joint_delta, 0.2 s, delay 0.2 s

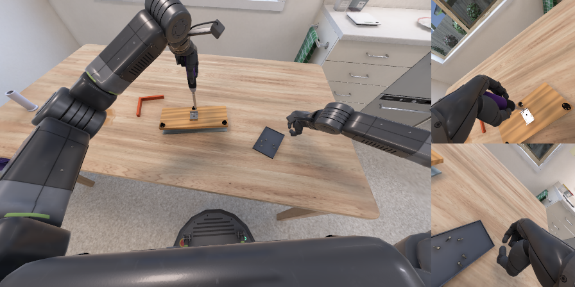R joints 72 75 -85 116 44 -56 63, 471 -353 56, 0 1 -100, 99 -12 0, 1, tips 17 36 106, 18 59 108, 7 44 74, -10 40 66, -21 39 60. L joints 85 17 -59 85 47 -95 48, 592 46 247, -3 2 -100, -100 9 3, 22, tips 15 -27 124, 24 -61 125, 6 -65 124, -10 -43 56, -22 -41 51. Torso joints 245. Base. Head -3 53. Camera 108 -6 559, 53 -3 -85, -6 -100 0

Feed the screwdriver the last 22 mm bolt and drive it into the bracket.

R500500500500500500500501t500500500i500500500m500500500r500500500l500500500 L501500500500500499500485t502476492i498509497m500511495r500500500l501501501 B500500500
